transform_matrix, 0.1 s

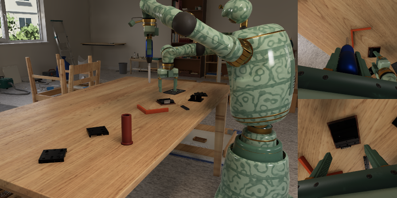R 506 87 89, -1 0 -100, -69 -72 0, 80. L 503 330 321, 0 1 -100, 50 -87 -1, 35. Base. Camera -100 1509 427, 44 -86 -25, -89 -46 0
right matrix: 0.721 -0.693 -0.007 0.506 -0.692 -0.721 0.005 0.087 -0.008 0.002 -1.000 0.089; gripper: 0.080
left matrix: 0.868 0.496 0.000 0.503 0.496 -0.868 0.008 0.330 0.004 -0.006 -1.000 0.321; gripper: 0.035
base: 0.000 0.000 0.000

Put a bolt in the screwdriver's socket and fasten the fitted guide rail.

right matrix: 0.739 -0.673 -0.007 0.509 -0.673 -0.739 -0.005 0.080 -0.002 0.008 -1.000 0.088; gripper: 0.040
left matrix: 0.868 0.496 0.001 0.503 0.496 -0.868 0.008 0.329 0.005 -0.007 -1.000 0.322; gripper: 0.000
